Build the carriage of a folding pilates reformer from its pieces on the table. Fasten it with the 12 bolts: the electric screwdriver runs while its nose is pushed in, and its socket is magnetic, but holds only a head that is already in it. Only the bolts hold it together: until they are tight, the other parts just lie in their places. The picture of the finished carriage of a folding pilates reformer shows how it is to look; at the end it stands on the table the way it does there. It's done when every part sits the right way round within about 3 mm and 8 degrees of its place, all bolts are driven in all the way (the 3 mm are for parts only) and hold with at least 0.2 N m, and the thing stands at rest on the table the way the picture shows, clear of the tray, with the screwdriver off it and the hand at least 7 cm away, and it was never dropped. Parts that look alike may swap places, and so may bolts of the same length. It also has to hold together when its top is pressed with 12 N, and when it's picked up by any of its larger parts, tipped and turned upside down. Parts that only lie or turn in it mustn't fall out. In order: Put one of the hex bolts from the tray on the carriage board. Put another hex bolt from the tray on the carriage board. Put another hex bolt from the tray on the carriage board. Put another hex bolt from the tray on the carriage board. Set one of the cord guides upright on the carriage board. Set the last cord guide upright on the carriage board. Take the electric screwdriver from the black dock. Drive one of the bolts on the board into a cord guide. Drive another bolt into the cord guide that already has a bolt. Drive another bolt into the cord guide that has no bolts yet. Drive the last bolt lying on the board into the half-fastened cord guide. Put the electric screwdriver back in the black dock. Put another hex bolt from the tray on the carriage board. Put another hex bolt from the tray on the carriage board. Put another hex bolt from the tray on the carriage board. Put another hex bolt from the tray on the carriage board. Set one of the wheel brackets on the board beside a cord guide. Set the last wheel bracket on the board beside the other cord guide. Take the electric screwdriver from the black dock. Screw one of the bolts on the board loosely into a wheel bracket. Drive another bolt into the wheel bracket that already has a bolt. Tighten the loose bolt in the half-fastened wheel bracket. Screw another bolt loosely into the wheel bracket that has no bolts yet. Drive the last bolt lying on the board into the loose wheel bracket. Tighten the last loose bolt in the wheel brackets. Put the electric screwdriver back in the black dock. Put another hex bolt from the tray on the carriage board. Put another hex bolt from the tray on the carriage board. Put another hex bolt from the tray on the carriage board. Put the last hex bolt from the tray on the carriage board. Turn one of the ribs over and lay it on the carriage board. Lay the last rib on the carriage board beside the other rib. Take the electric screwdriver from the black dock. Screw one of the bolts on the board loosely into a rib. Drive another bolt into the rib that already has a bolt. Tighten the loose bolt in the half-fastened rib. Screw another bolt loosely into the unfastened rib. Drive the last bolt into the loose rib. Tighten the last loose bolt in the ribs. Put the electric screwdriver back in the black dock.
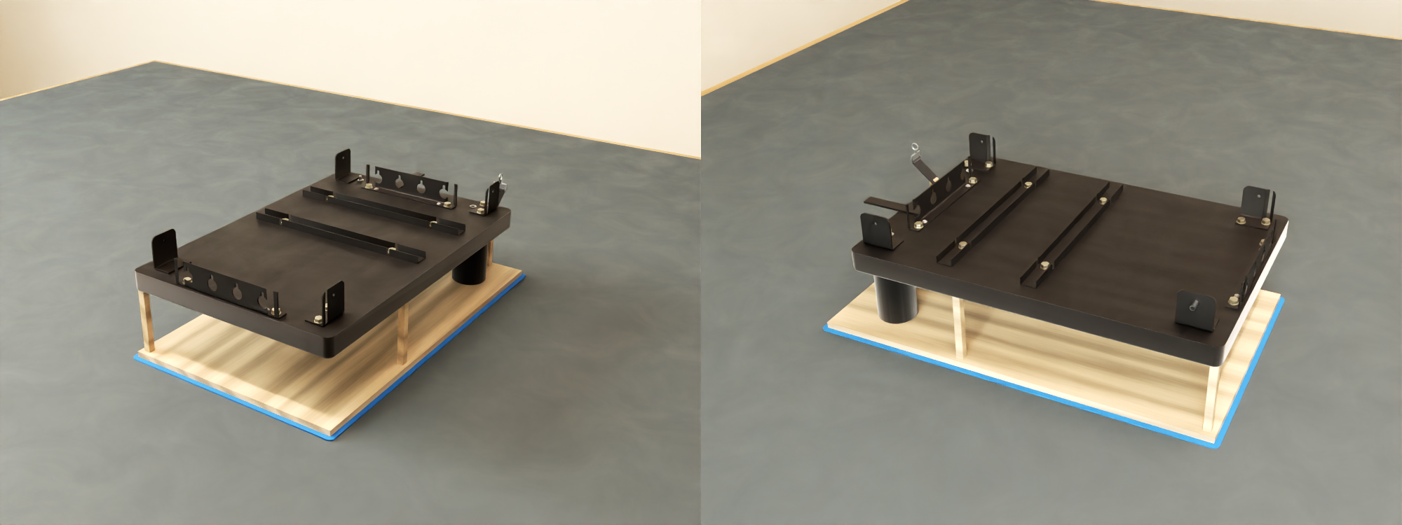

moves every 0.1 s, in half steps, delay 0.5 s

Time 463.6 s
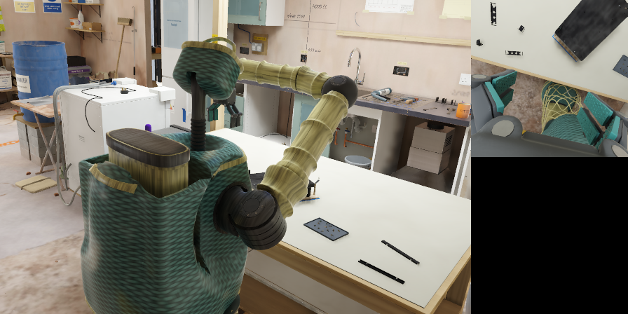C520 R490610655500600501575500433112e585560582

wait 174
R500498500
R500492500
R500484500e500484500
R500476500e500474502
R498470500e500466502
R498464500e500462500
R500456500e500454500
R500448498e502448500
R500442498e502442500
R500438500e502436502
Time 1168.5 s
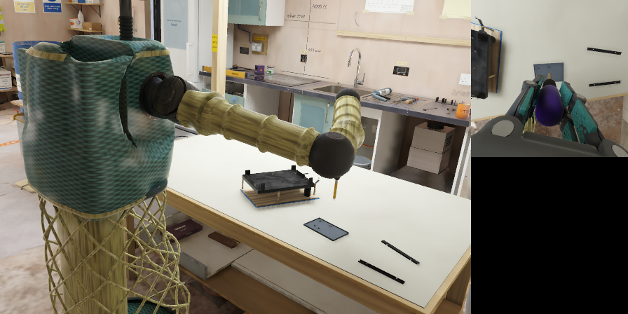C520 R599628604500600501533501406032e557569495

R496490516
R504496506e493560458
hold
hold
hold
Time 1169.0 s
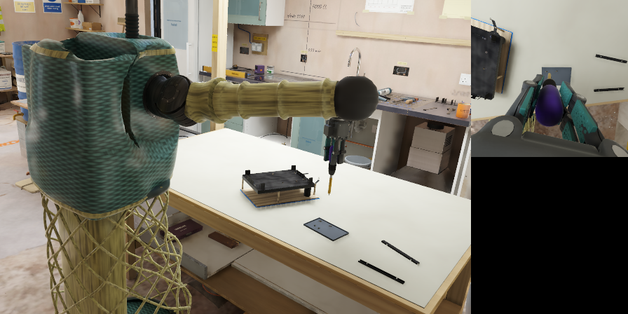C520 R595628620501600500540499408032e564537513

R516508484
hold
hold
hold
R486492508
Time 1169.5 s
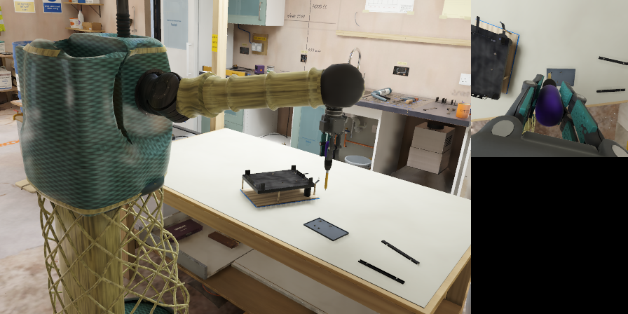C520 R593626624502600500540499408032e563542510

R472492516498502498500
R458492525498508498500
R438496535500514500500
R423498541500518500500
R413498545500522500500
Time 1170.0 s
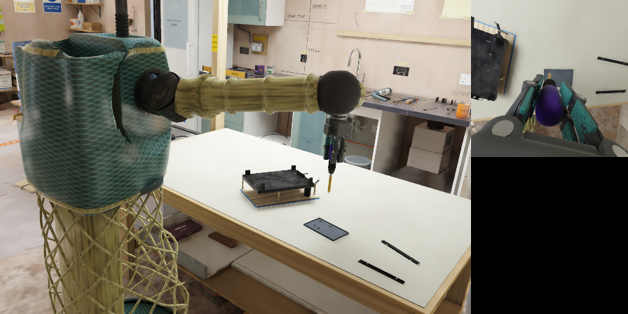C520 R596628621500600501540501408032e563543509

R411500547500526500500
R413504547500526502500
R417506545502526502500
R419504543502526502500
R420504539502526502500
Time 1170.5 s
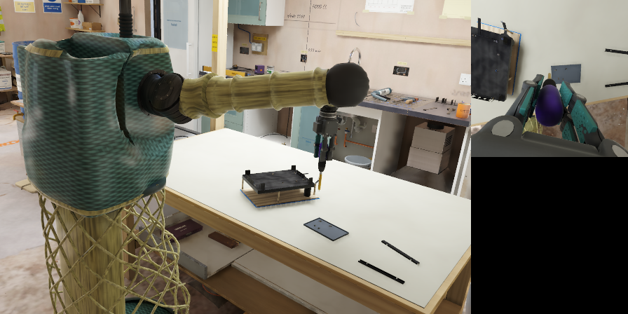C520 R583628628501600500529500404032e565534518

R424508537504526502500
R432512531504526504500
R434512531502524504500
R434510535502522502500
R446512531500516500500
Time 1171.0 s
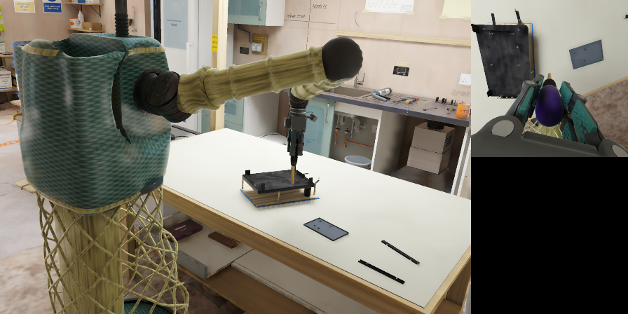C520 R556628642502600500505500400032e568524533

R466514520500508500500
R484514508502504502500e506512510
R500512498
hold
R500500500
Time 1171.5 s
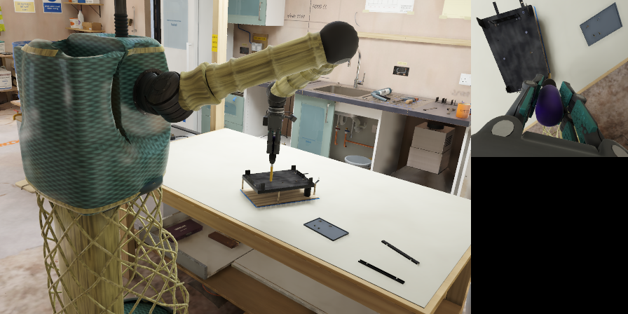C520 R538632651500600501482501402032e569516552

hold
hold
hold
hold
hold
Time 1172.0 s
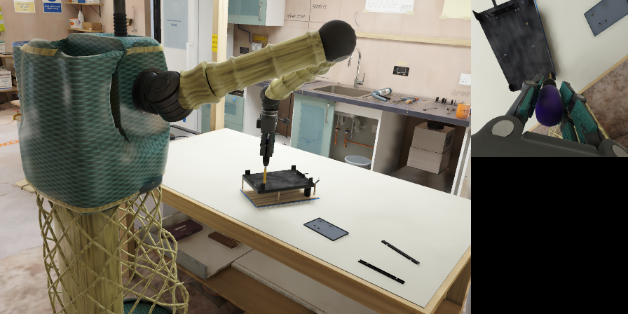C520 R536635653499600502480502402032e570517554

hold
hold
hold
hold
hold
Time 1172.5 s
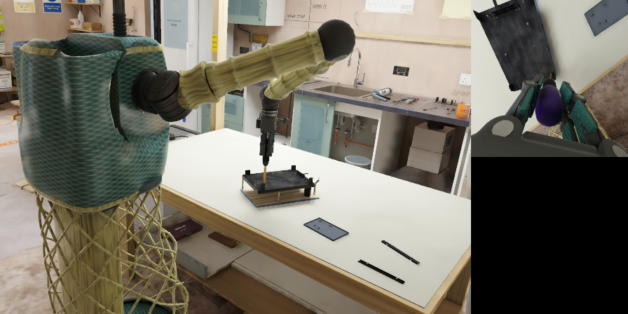C520 R535635653500600502480502402032e570517553

hold
hold
hold
hold
hold
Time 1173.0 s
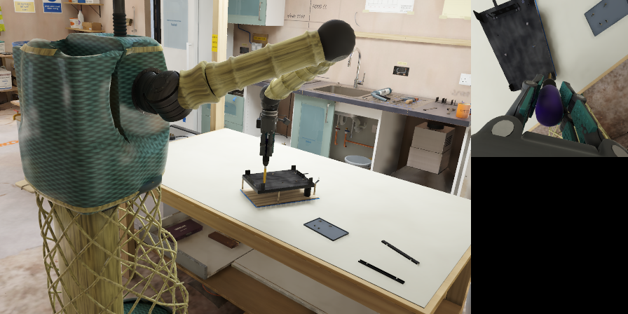C520 R535635653500600502480502402032e570517554

hold
hold
hold
hold
hold
